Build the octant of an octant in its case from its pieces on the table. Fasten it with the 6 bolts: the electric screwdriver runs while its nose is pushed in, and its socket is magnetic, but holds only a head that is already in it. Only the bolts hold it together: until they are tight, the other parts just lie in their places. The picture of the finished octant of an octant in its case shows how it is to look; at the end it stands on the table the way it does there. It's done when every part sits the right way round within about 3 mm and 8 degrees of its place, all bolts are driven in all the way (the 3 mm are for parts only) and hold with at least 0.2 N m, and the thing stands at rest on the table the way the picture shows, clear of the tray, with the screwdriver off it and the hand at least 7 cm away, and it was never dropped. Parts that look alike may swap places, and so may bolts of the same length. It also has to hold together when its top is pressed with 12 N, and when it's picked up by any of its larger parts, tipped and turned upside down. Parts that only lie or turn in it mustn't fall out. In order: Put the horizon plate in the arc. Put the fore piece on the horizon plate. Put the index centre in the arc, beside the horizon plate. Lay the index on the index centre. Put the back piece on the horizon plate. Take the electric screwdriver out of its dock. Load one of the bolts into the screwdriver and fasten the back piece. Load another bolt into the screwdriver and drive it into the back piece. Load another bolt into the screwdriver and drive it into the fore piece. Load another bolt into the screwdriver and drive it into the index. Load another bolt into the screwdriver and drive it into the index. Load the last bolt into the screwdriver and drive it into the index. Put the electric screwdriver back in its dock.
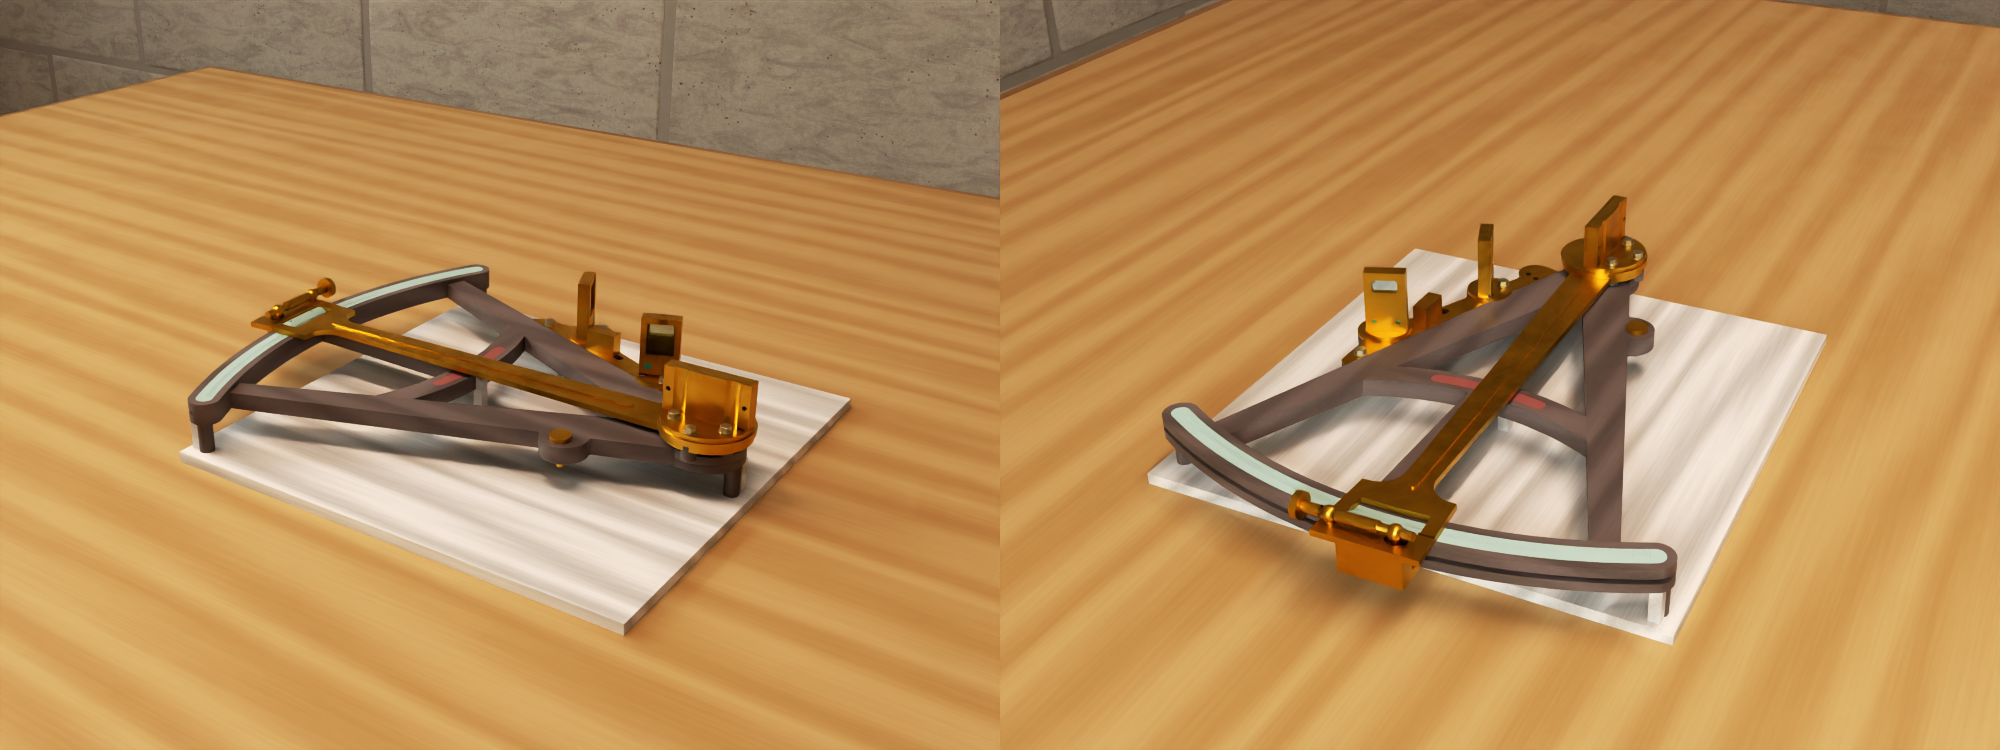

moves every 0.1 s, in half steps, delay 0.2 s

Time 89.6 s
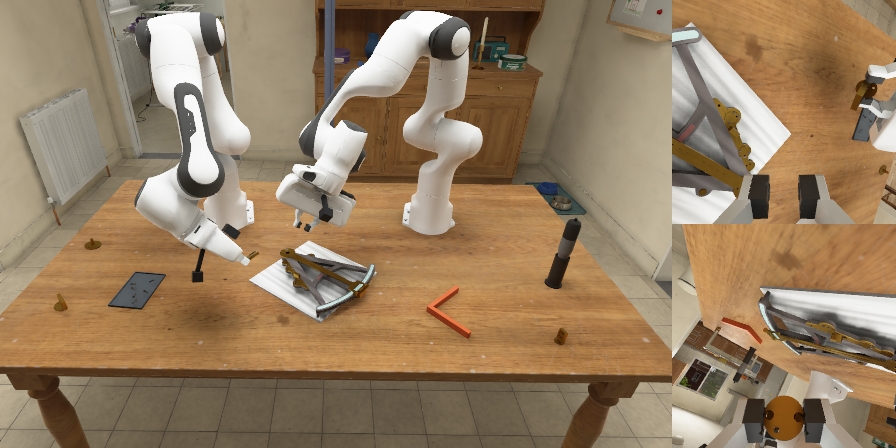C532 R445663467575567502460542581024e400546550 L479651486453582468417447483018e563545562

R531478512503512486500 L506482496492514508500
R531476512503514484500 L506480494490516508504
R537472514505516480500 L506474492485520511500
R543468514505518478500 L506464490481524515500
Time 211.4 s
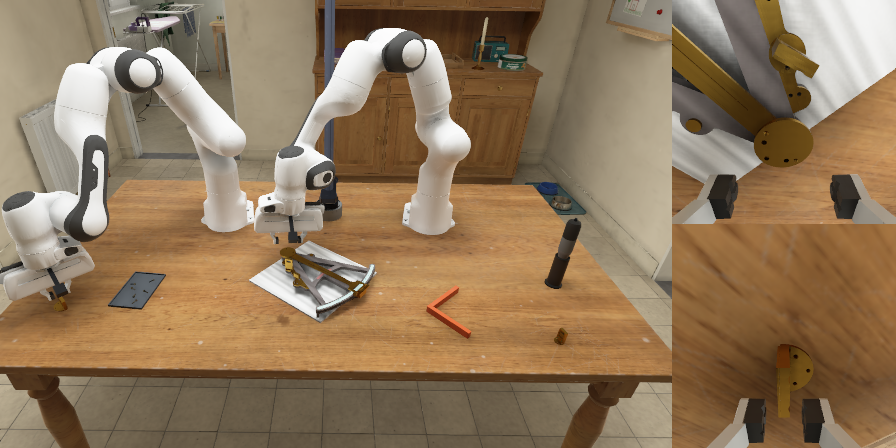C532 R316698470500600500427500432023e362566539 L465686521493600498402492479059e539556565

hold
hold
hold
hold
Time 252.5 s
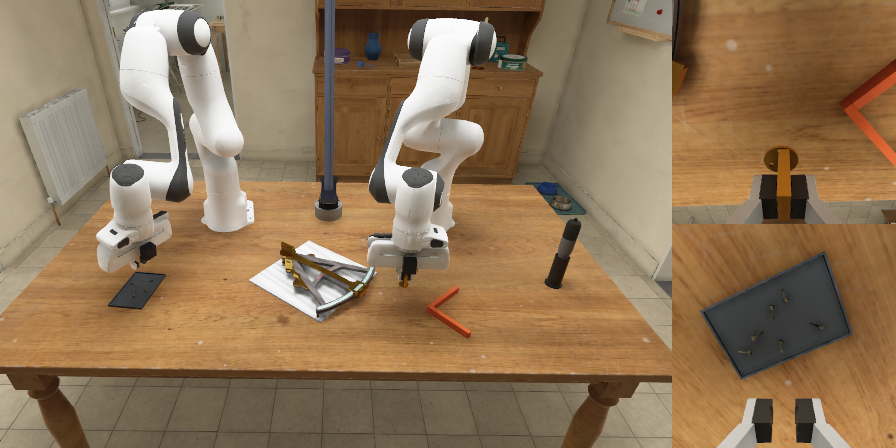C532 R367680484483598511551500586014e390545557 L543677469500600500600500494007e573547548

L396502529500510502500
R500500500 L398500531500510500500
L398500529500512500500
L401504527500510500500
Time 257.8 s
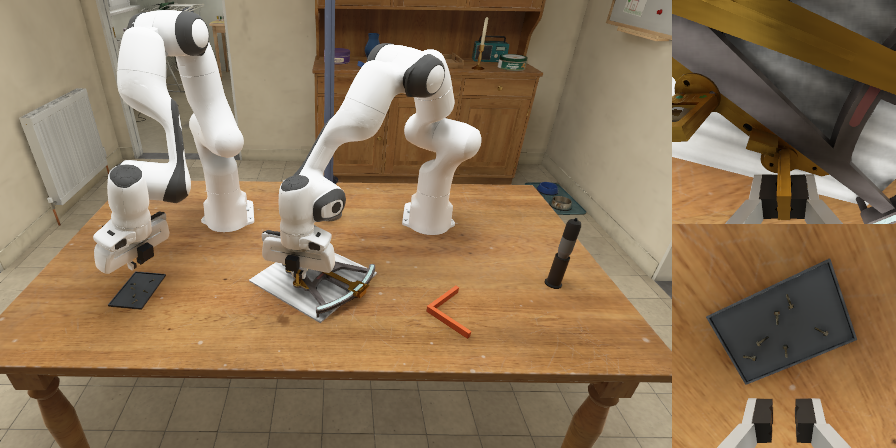C532 R367680483482598511551500586014e389545556 L475692488500600499596500471007e544563540

L500502502
L502502502
L502502500
L502504500
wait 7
L502502500
L502500500500498500510
hold
hold
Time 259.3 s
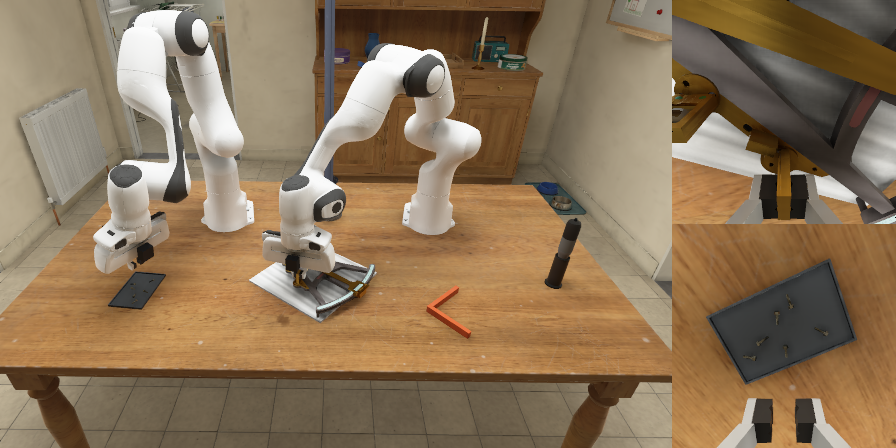C532 R366680483482598511551500586014e389545556 L475692488500600499596500471007e544563540

hold
L498496500
L498486500
L498474500
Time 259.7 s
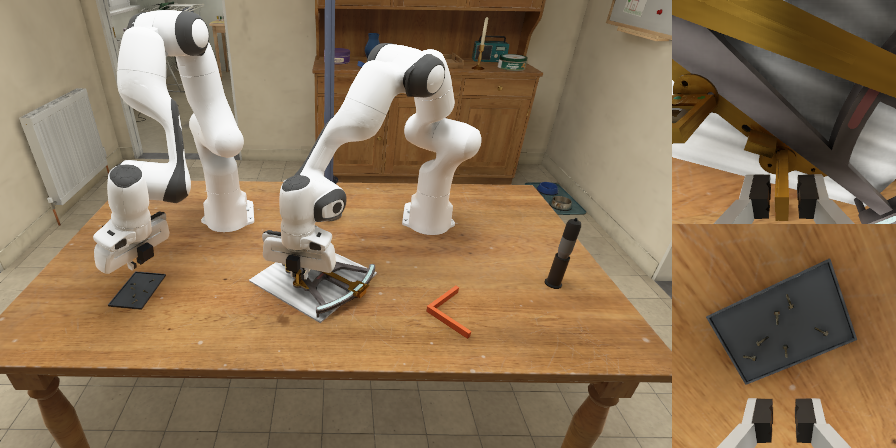C532 R366680483482598511551500586014e389545556 L475692488500600499596500472017e544563540

L500462500
L500460502
L500468500
L500480500
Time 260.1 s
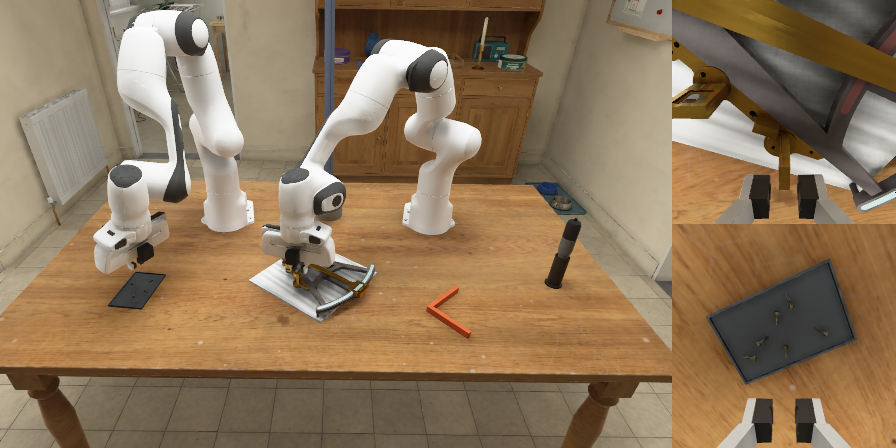C532 R366680483482598511551500586014e389545556 L475686488499600499596500472017e546561542

hold
hold
hold
hold
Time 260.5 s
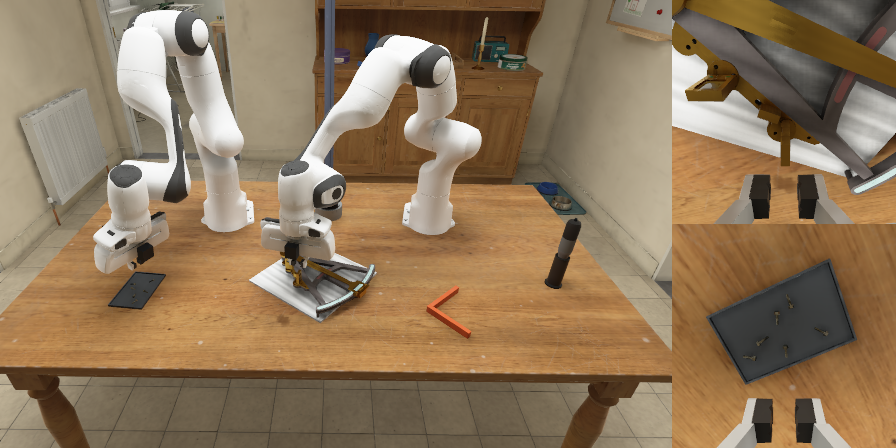C532 R367680483482598511551500586014e389545556 L475683488499600499596500472017e548558544

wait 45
L502496500500500500505
L506478500500498500500
L514456497500494500508
L542448492500478500500
L577454488500462500508
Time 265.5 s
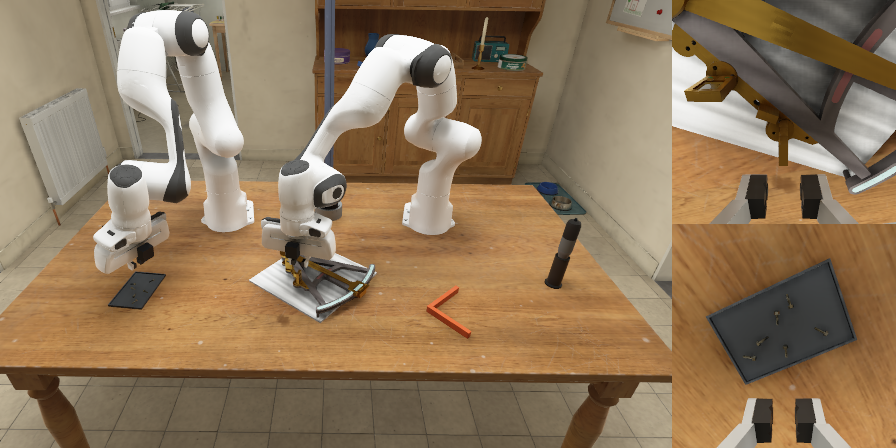C532 R367680483482598511551500586014e389545556 L476681488500600499596500472022e549557544

L597462485500454500500
L601462483502452500507
L603466483502450500500
L605466479500448498508
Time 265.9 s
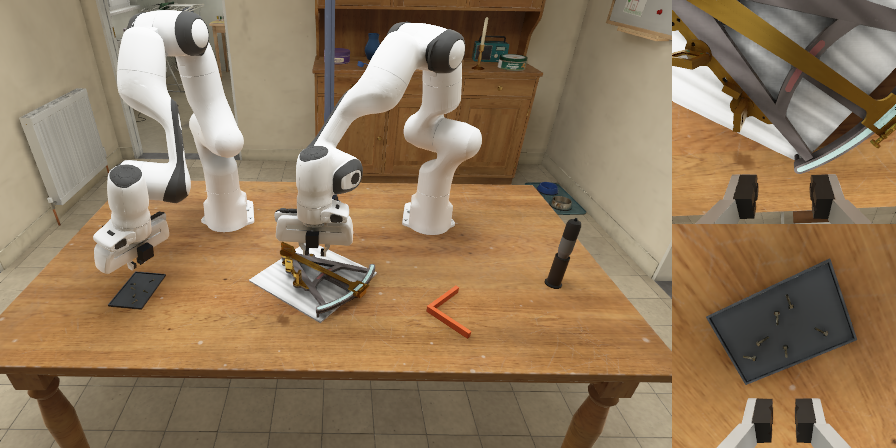C532 R366680483482598511551500586014e389545556 L489671486499600498600501495033e558550551

L605468481502450498500
L607468481502450500507
L607470483500450500500
L605472485500450498504
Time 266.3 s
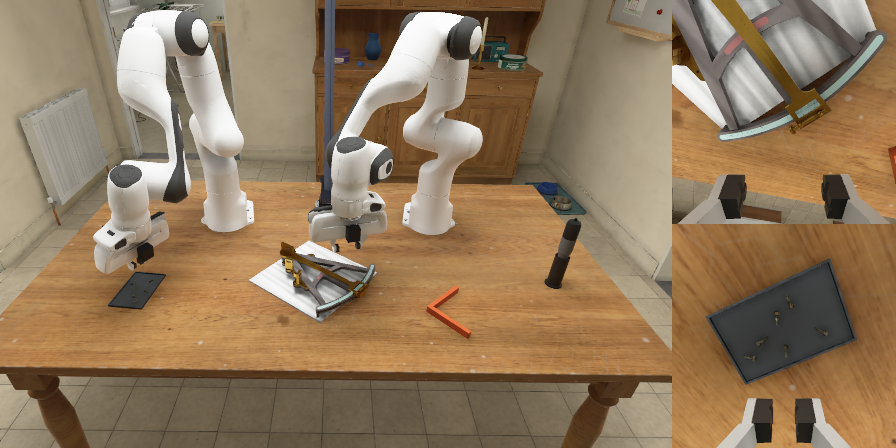C532 R366680483482598511551500586014e389545556 L511664482500600499595501532048e569544559

L603472487502450498500
L605470487502450500504
L605470489500450500500
L606472493500450498504
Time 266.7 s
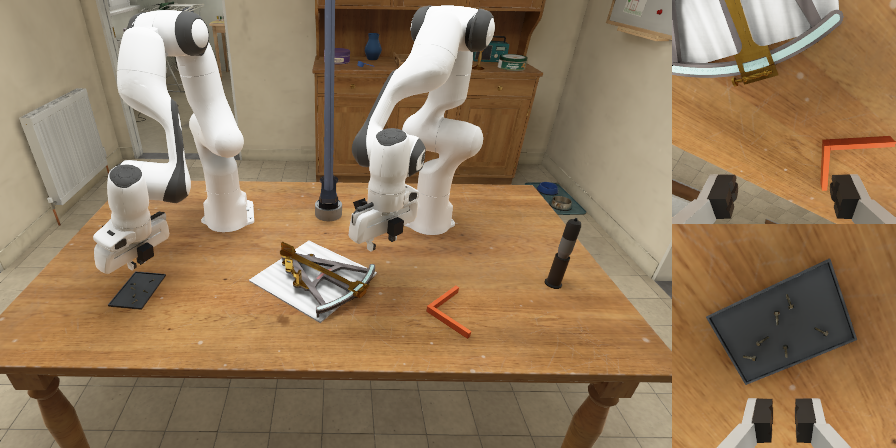C532 R366680483482598511551500586014e389545556 L533658479500600499577501564059e578541567

L606476497500450498500
L606476501500450500504e534498538
L604478507500452500500
L604480511500452498504
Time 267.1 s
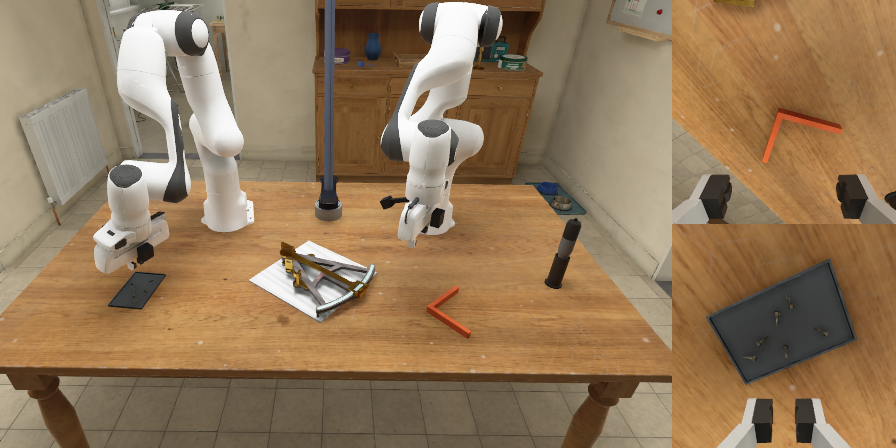C532 R366680483482598511551500586014e389545556 L555652478500600499548501588067e585540576

L607484515502452498500
L611486517502452500504
L611486519500452500500
L609488521500452498500
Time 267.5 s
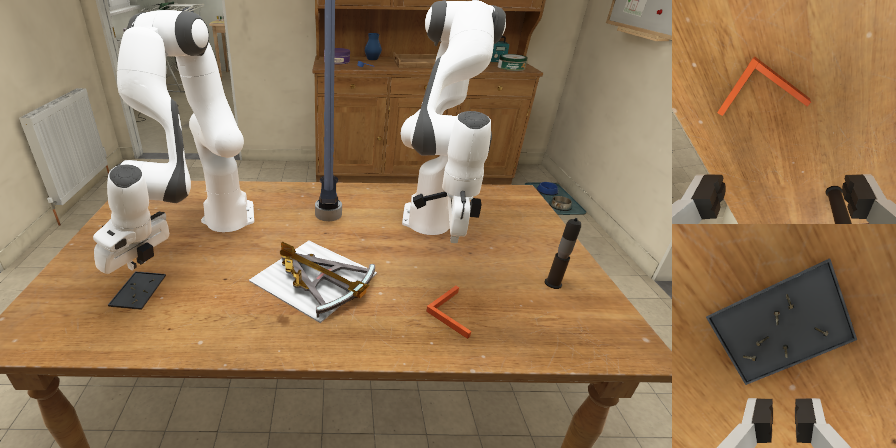C532 R366680483482598511551500586014e389545556 L578648480500600499514501599075e590541584

L605490525500452498500
L605490531502454498500
L603488533500454498500
L603488533500454498500
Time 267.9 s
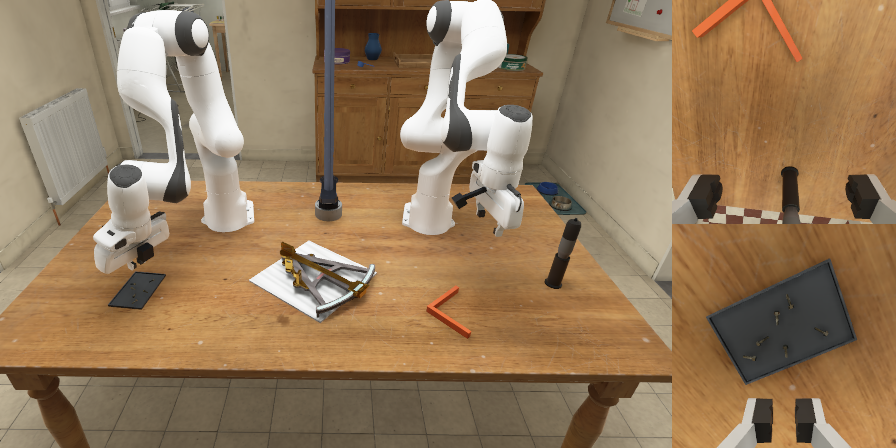C532 R366680483482598511551500586014e389545556 L601645485499600499478501598079e592541591

L603488531500454498500
L605490529502454500500
L605488529500454500500
L603488531500454498500
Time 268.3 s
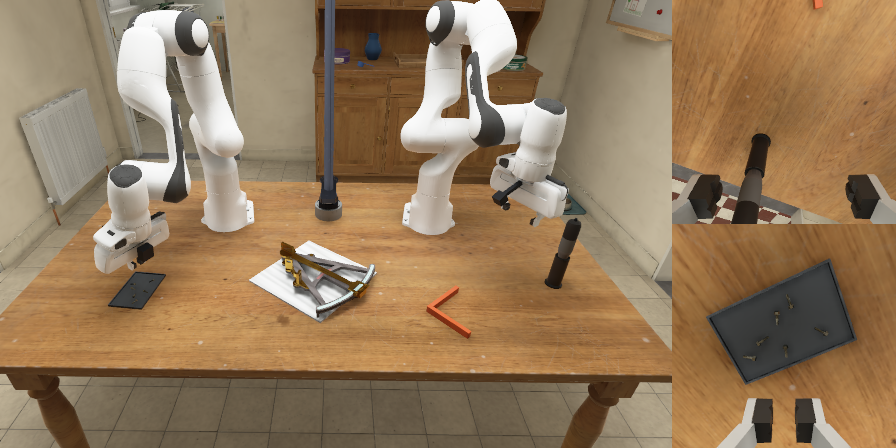C532 R366680483482598511551500586014e389545556 L622643492499600499447500585079e591542596

L603486529500454498500
L603490529502456498500
L599490527502458498500
L589492526500462498500
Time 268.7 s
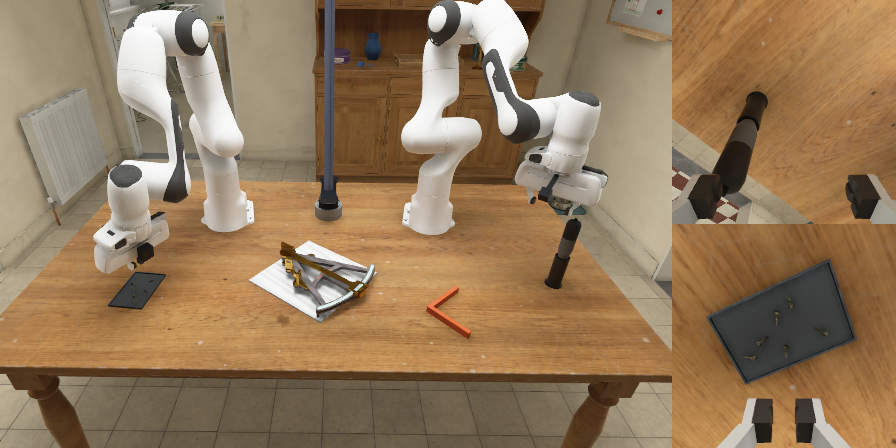C532 R366680483482598511551500586014e389545556 L644640498499600499421500562079e591542594

L565494519500472498500
L539496512500482498500
L516498505
L506498502500498500500
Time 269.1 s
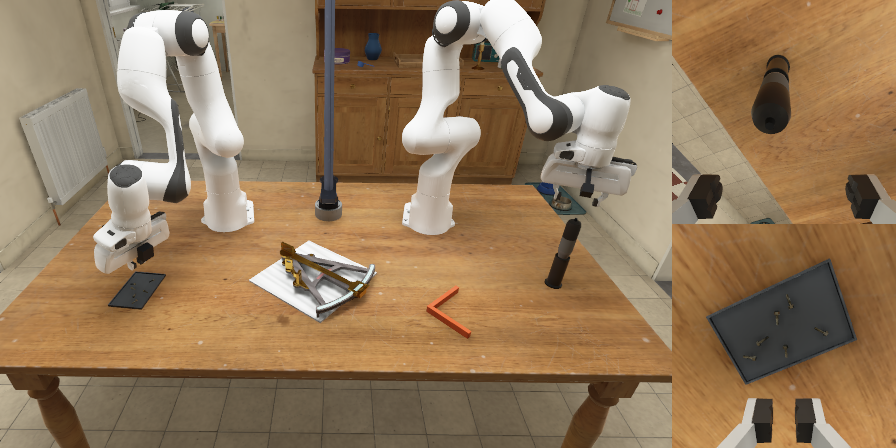C532 R366680483482598511551500586014e389545556 L662639504499600499407500538079e592541589

hold
L500500498
hold
hold
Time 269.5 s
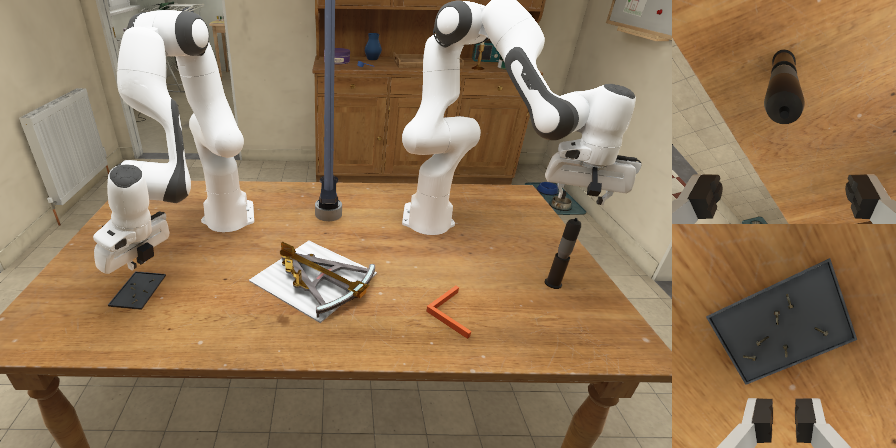C532 R367680483482598511551500586014e389545556 L664638504499600499406500534079e593541589

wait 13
L500502500
L496514494
L493532484
L491550476
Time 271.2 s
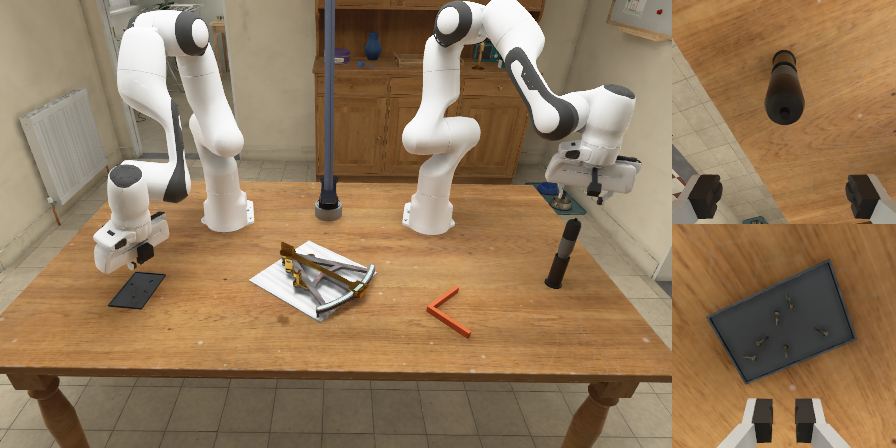C532 R366680483482598511551500586014e389545556 L664638504500600499406500535079e593541588

L491560476
L493562482
L496562490
L498552498
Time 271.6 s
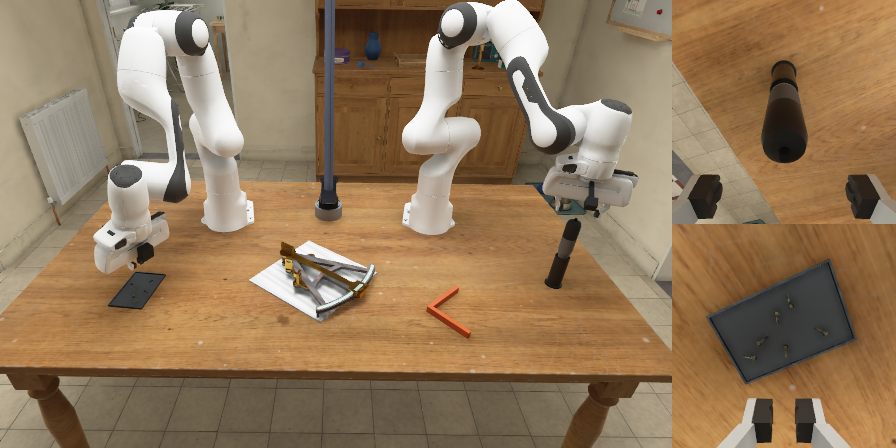C532 R367680483482598511551500586014e389545556 L662648500499600500406500535079e595541580

L498540500
L500520500
hold
hold
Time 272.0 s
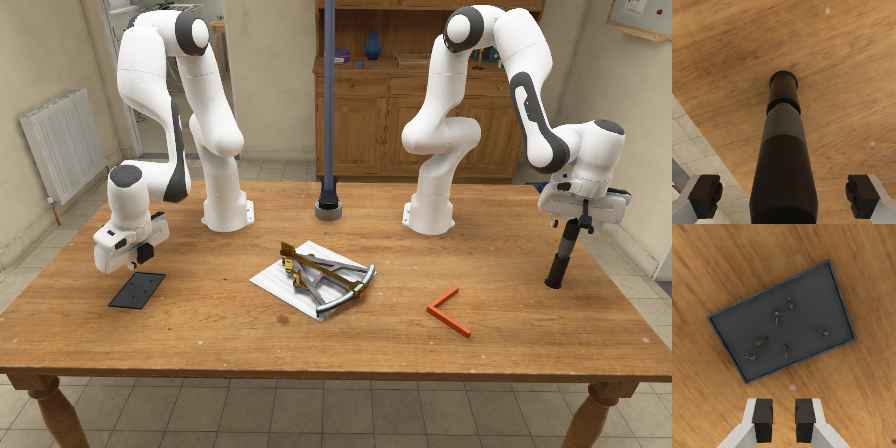C532 R366680483482598511551500586014e389545556 L662659499500600500406500535079e597542572

L500500500
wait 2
L500500500500500500460
L500500500500500500460
L500500500500500500460
L500500500500500500460
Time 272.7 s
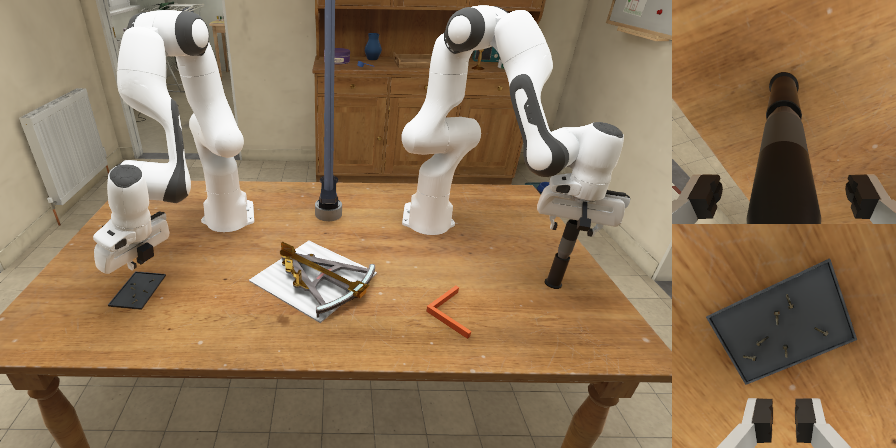C532 R366680483482598511551500586014e389545556 L662660499500600499406500535079e597542571

L500500500500500500460
L500500500500500500460
L500500500500500500490
L500500500500500500490
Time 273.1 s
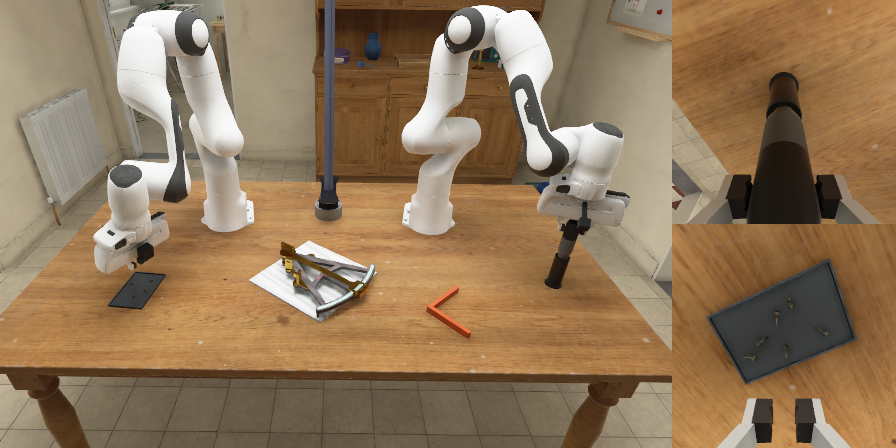C532 R367680483482598511551500586014e389545556 L662660499500600499406500535037e597542571

L500500500500500500490
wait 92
R500500500498502500500
R500502502498510500500
R500504506498522500500
R500510508496536500500
R500514510494548500503
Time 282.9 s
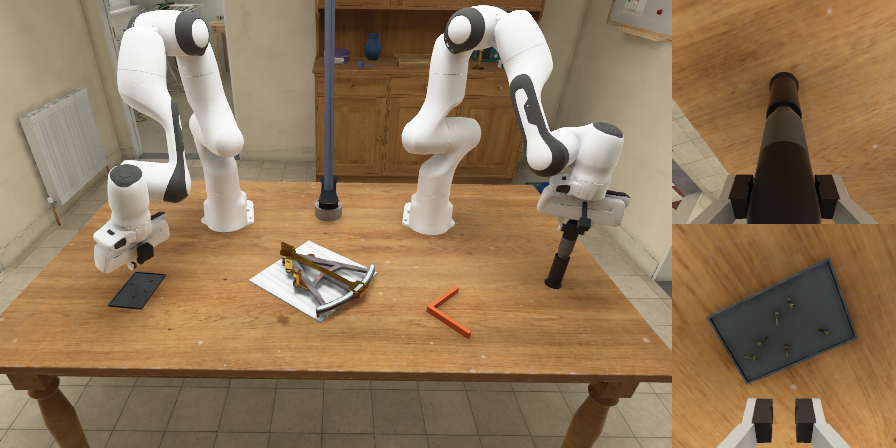C532 R366680483482598511554501584014e389545556 L662660499500600499406500535037e597542571

R499518512492554500500
R499518512492556500500
R499518512494556498495
R498518510494554498494
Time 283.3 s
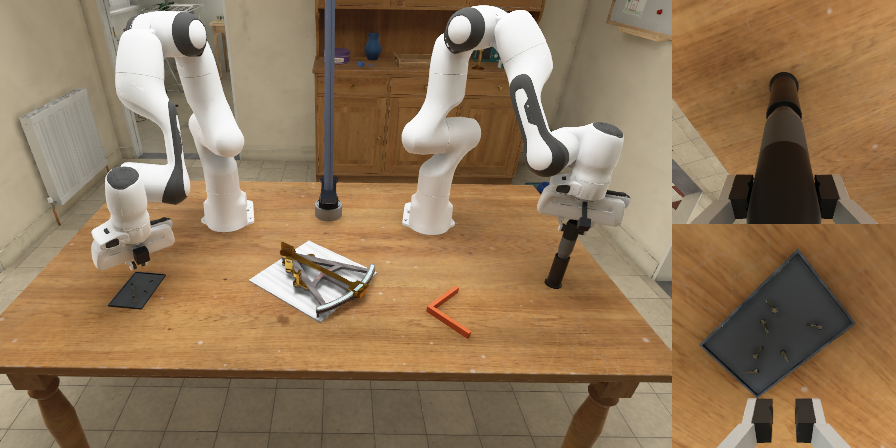C532 R366683485486598512578504563017e388546555 L662660499500600499406500535037e597542571

R498518510492554500500e482506497
R500518510492554500500
R497516512494556500500
R497516512494556500500
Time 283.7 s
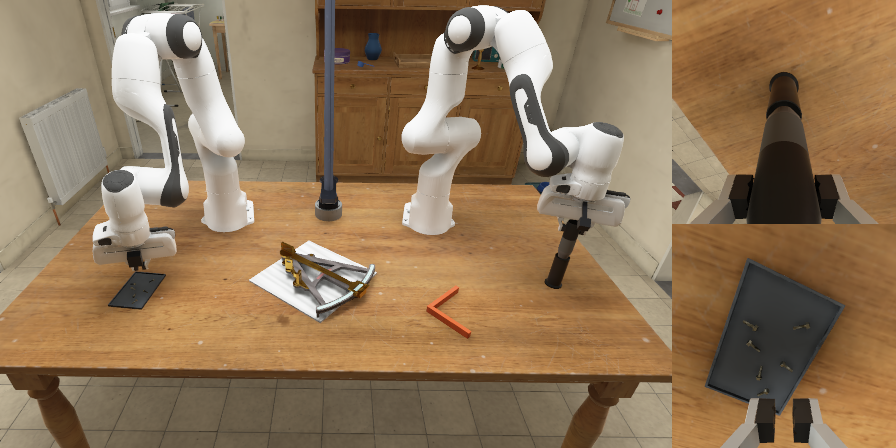C532 R366687488491599511597505526011e385547554 L662660499500600499406500535037e597542571

R497516512492554500500
R500518510492554500503
R500518510492556500500
R502518510494554500496
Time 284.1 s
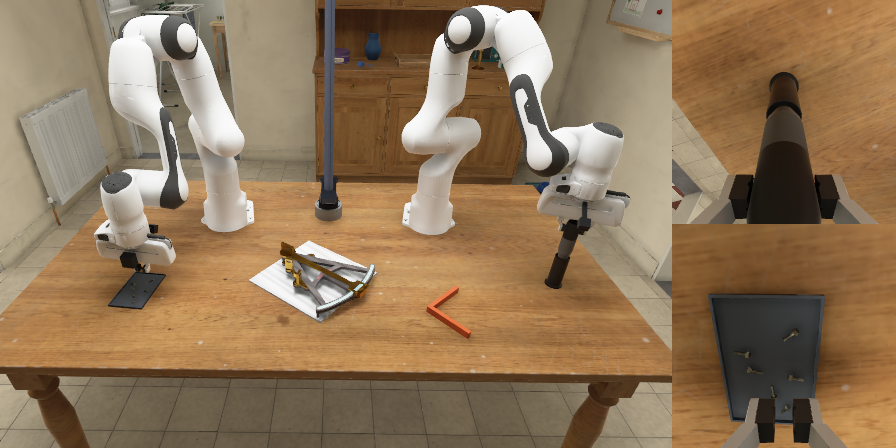C532 R366690490496600509599506484011e383548553 L662660499500600499406500535037e597542571

R499518512494554500500
R497518512492554500495
R498516510492550500504
R500514508494542500500
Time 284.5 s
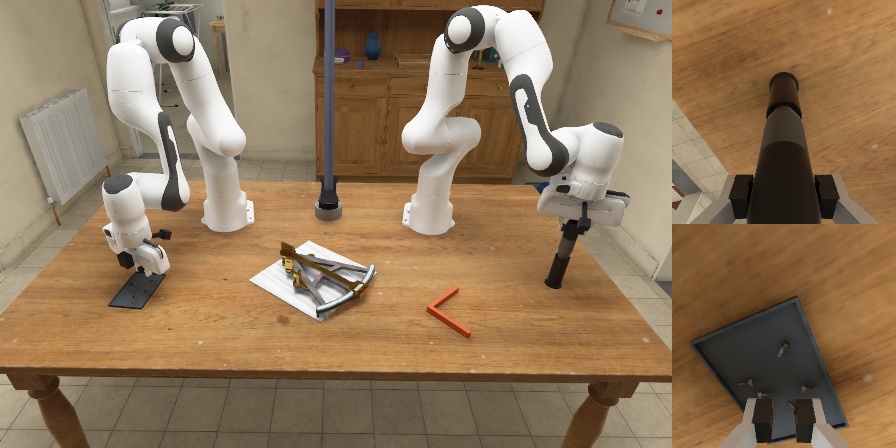C532 R365694492499600505584504445014e381549551 L662660499500600499406500535037e597542571

R500510506498528500500
R498506504498516500500
R500502500498508500500
hold
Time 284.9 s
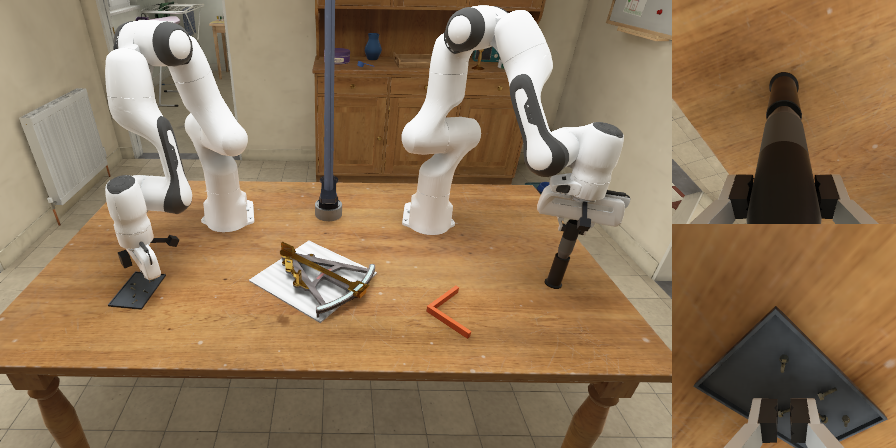C532 R365697494500600501563501422008e381551549 L662660499500600499406500535037e597542571

hold
hold
hold
hold
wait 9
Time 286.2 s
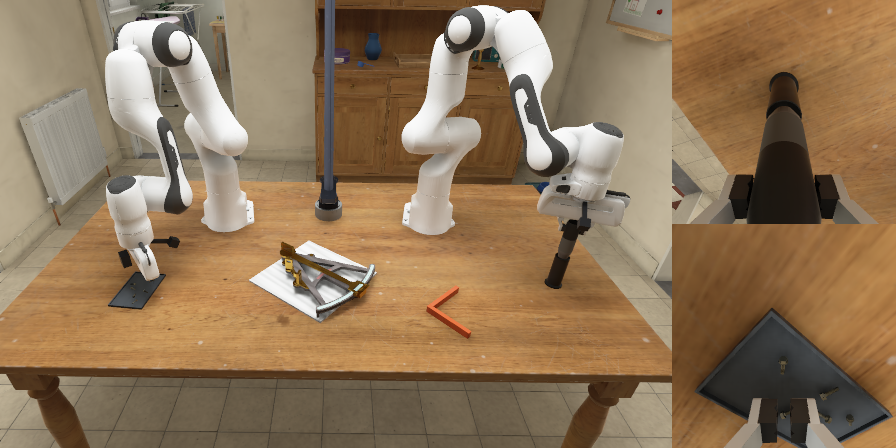C532 R365697494500600500560500420008e380551549 L662660499500600499406500535037e597542571

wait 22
R498510502500504500500
R498526502500512500500
R500532502502514500500
R500524500
R498514500
R500510500
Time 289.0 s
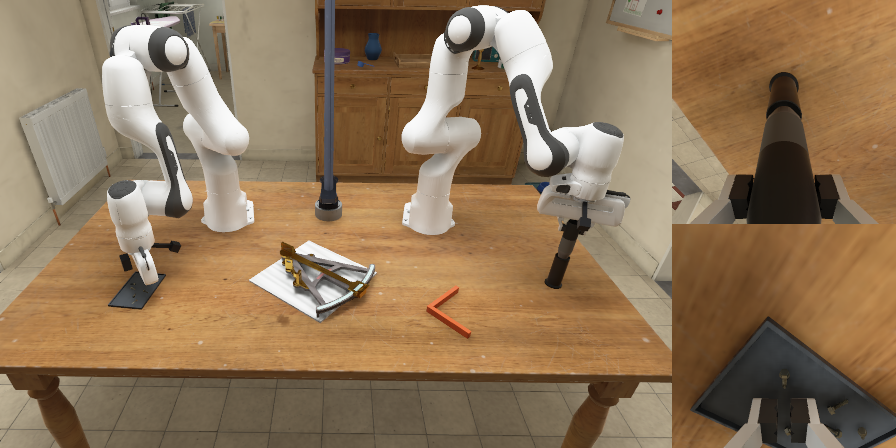C532 R365702494500600501554501416008e379553544 L662660499500600499406500535037e597542571

R500506500498500500500
R500506500
hold
hold
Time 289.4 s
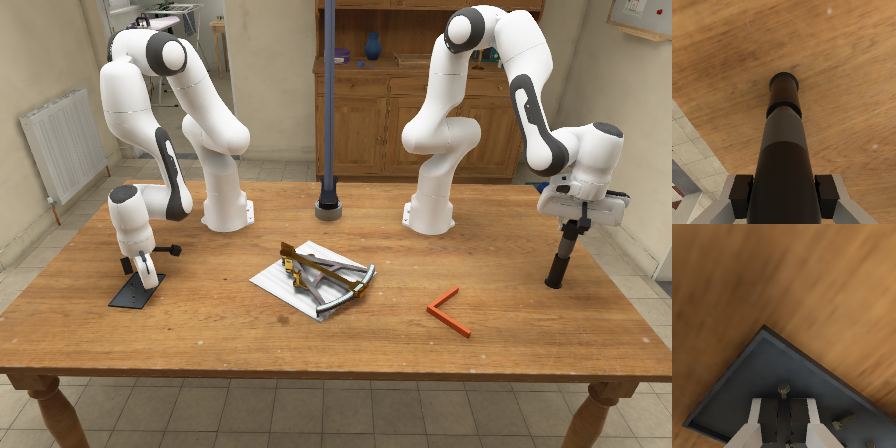C532 R365704494500600500554500416008e378555542 L662660499500600499406500535037e597542571

R500500500
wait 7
R500502500500500500492
hold
hold
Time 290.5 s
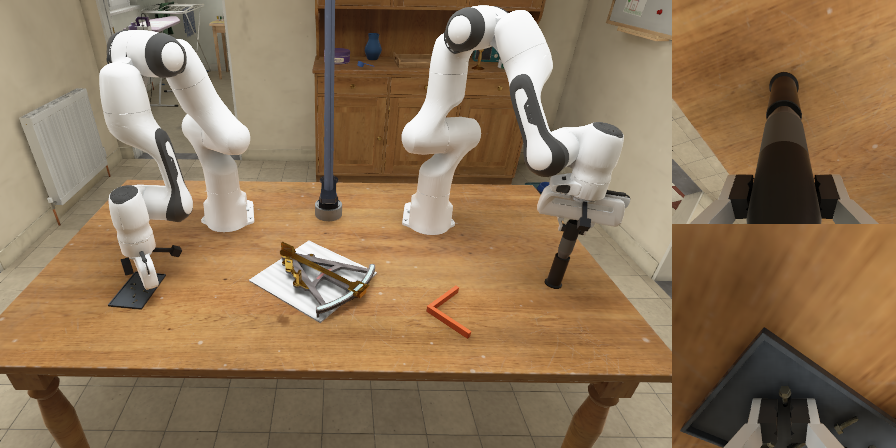C532 R365704494500600500554500416008e378555541 L662660499500600499406500535037e597542571

hold
hold
hold
hold
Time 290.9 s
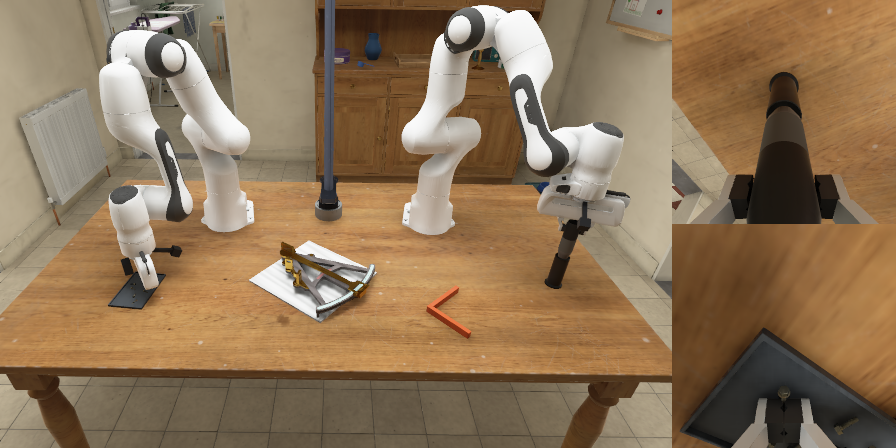C532 R365705494500600500554500416001e378555541 L662660499500600499406500535037e597542571

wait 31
R500500500
hold
hold
hold
hold
hold
hold
hold
R500488500 L500488500
R500468498 L502468500
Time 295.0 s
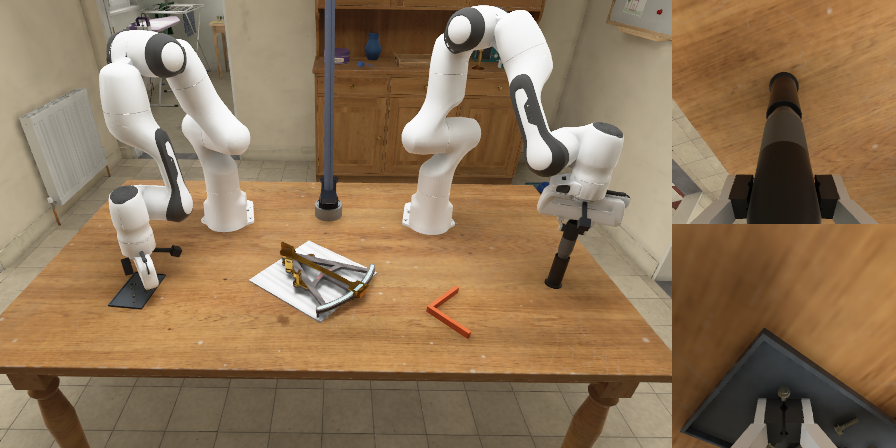C532 R365705494500600500554500416002e378555541 L662660499500600499406500535037e597542571

R512448495504502494500 L502440500
R532440492513502483500 L504418500
R557444489519500471500 L504408500
R579458482524500459500 L502404500
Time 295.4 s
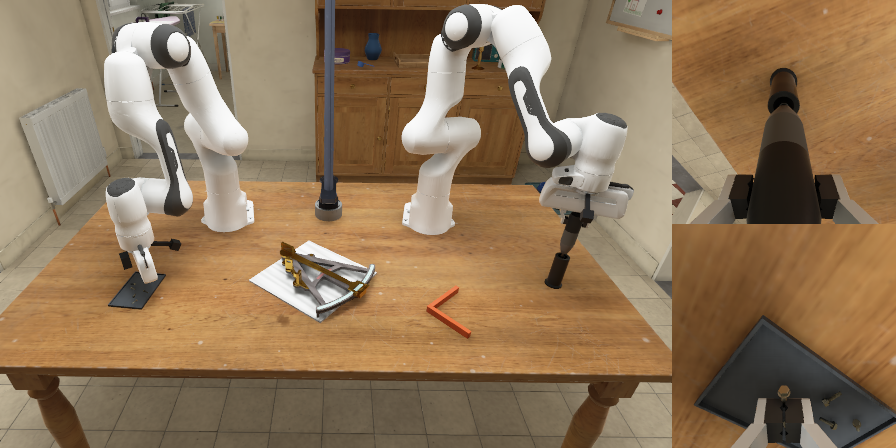C532 R366697494503600502553500415002e380552547 L662652499500600499406500535037e596541576

R593470477528502451500 L488408497
R599474475531502447500 L460420494
R599474475531502447500 L432442491502502500500
R599476477531502447500 L408468490
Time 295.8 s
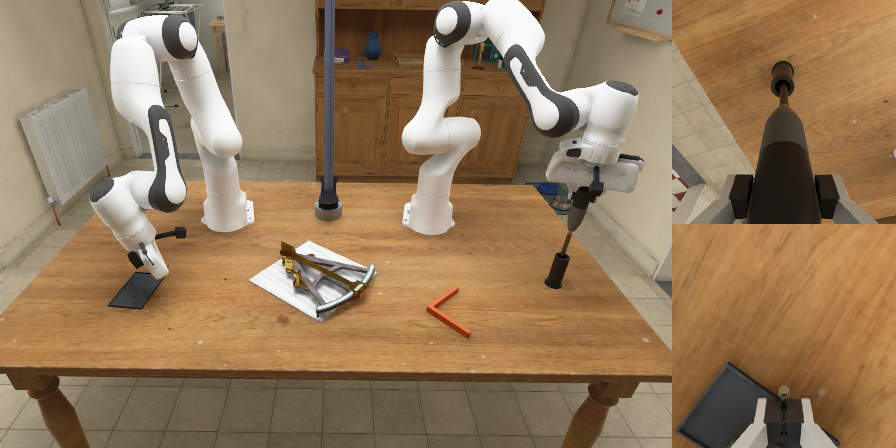C532 R383689490531593519552500415002e383548552 L660633499500600499406500535037e593541587

R597476477531502447500 L392486489500504500500
R597476475531502447500 L386492490
R595474475531502447500 L386490490500504502500
R593472477531502447500 L386492490500504502500
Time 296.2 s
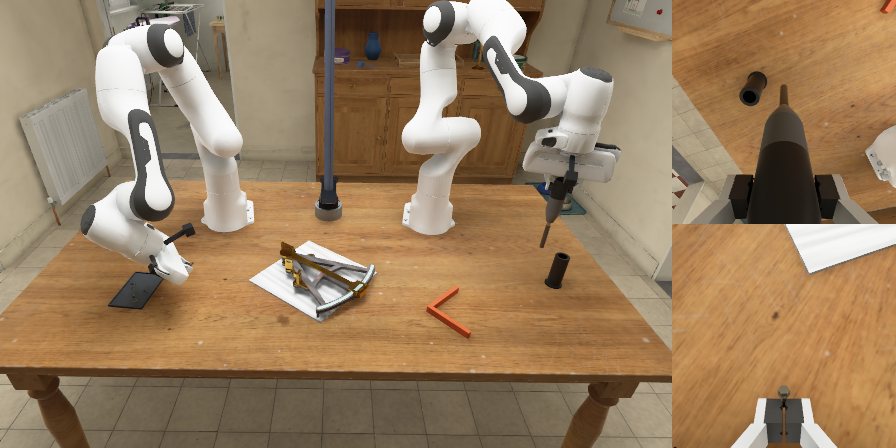C532 R403684485561571536551500414002e375554545 L641627497500600500407501536037e588542598

R589472478528502449500 L388492489
R583476480526502453500 L390494489
R569480483522502461500 L390494489500504502500
R547486488517502473500 L388494489
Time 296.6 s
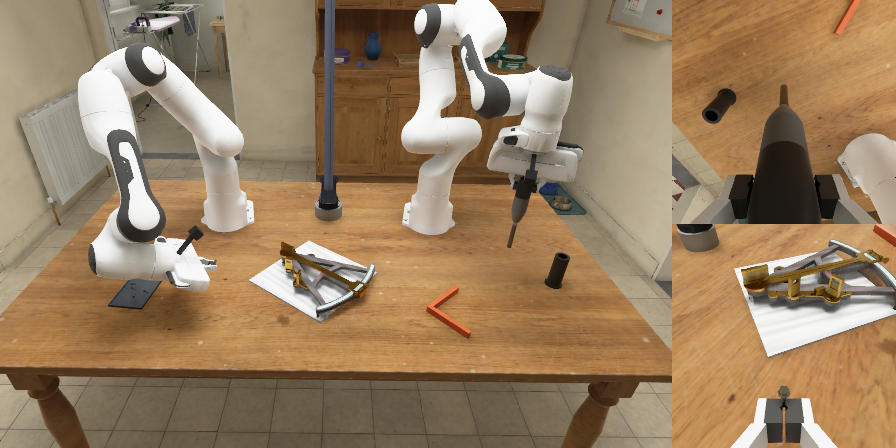C532 R422678480580537547550500414002e365567535 L617626495500600500407500537037e585544606

R526492493511500485500 L388492489500504502500
R510498496 L388490491500504502500
R504500500 L388490491
L386492490498504500500
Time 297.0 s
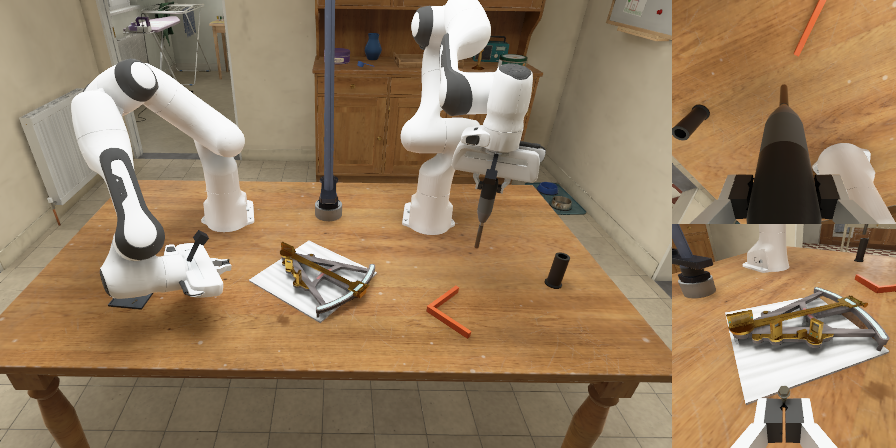C532 R431675478585518549550500413002e361576529 L594625493500600500408500539037e584546609

L388494491
L388492489500504502500
L389490487
L387490486500504502500
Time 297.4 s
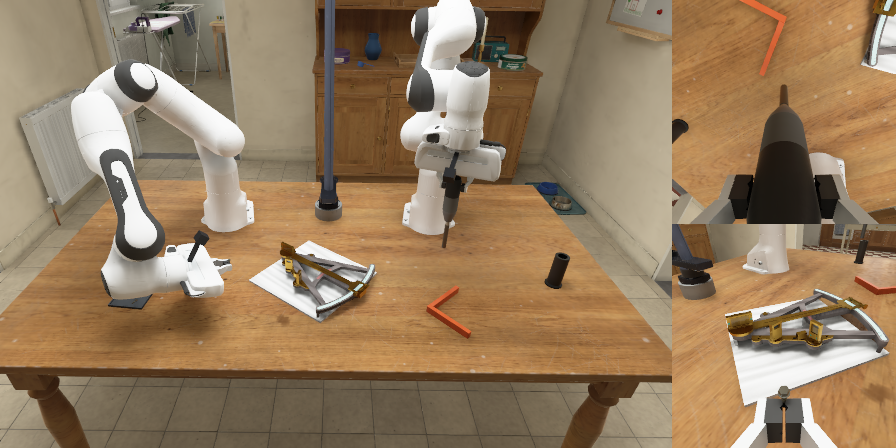C532 R431675478585518549550500413002e361577529 L571624491501600499409501541037e584545608

L386492488
L386494488500504502500
L386494488
L386494490500504502500
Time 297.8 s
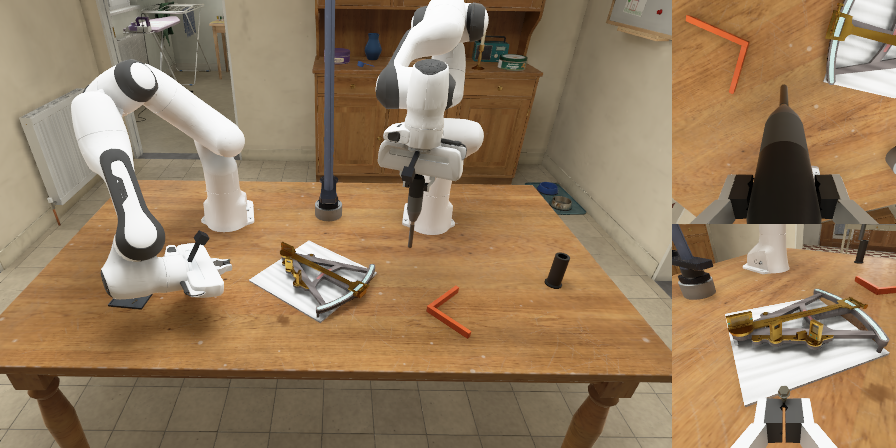C532 R431675478585518549550500413002e361577529 L547623489500600500410500543037e583543601

L384492490
L384492490498504502500
L386492488
L387490486500504502500
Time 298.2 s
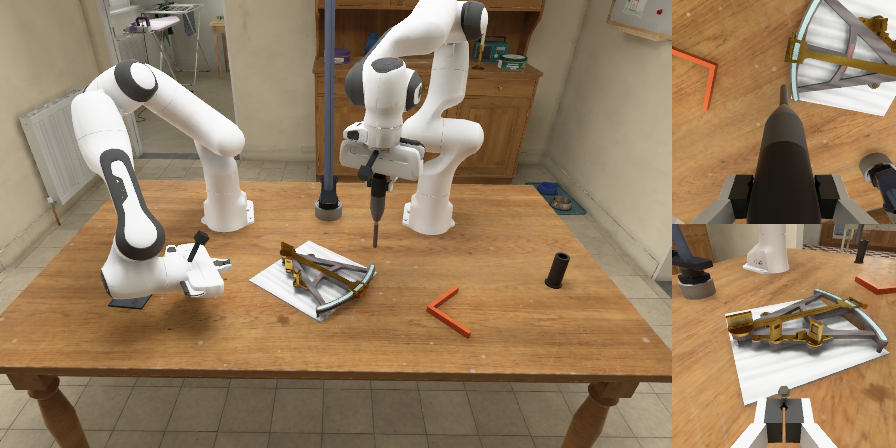C532 R431675478585518549550500413002e361577529 L523621487500600500410500545037e580541591

L387488486
L386488488500504502500
L388490491
L390494491500504502500
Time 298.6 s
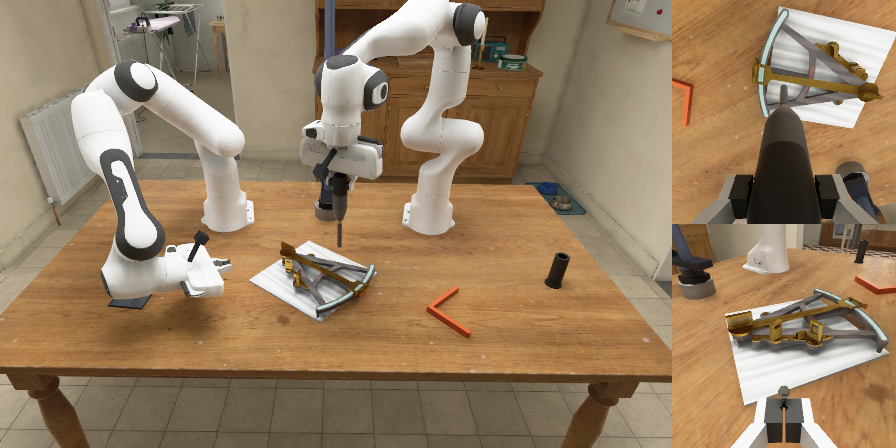C532 R431675478585518549550500413002e361577529 L500620484500600500411500546037e574541577

L392494491
L390492491500504502500
L388490491
L390492491
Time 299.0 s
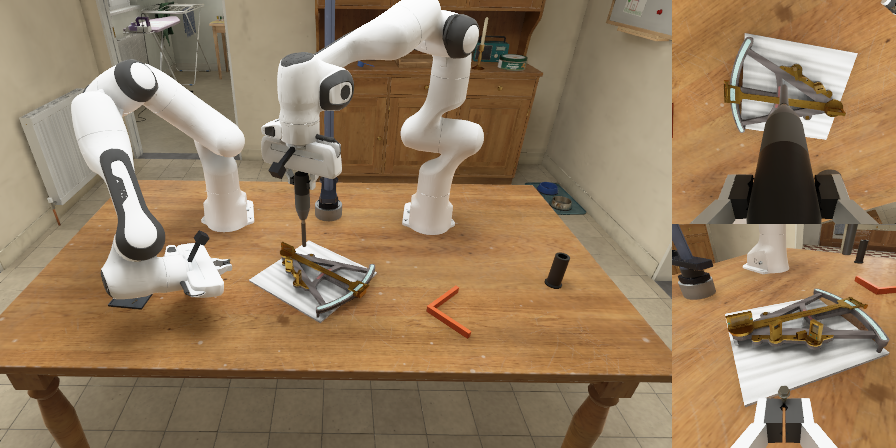C532 R431675478585518549550500413002e361577529 L477618483500600500412500548037e567544562

L390492491500502502500
L390492491500504502500
L390494491
L392498491498504502500
